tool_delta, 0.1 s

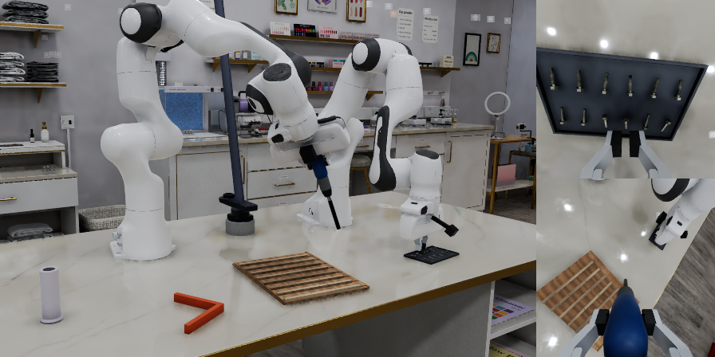R 131 205 1409, 40 82 42, 91 -29 -29, 35. L 469 481 1599, 0 100 0, -70 0 -71, 8. Camera 509, 0 17 98, 100 -1 0

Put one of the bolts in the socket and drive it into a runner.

R500500499500500500466 L501500504500500500501
